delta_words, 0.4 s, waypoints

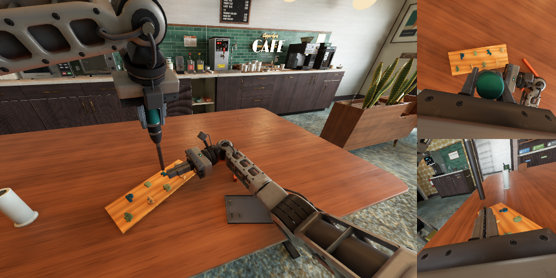R -119 330 344, -86 9 -50, -50 0 87, 2. L -139 146 336, -21 91 35, 86 0 51, 32. Base. Head -10 31. Camera 429, 0 51 86, 100 0 0

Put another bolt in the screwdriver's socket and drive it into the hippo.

R left 2 down 1 near 2 tipaway 0 open 2 L right 1 tipaway 0 close 10 B500500500
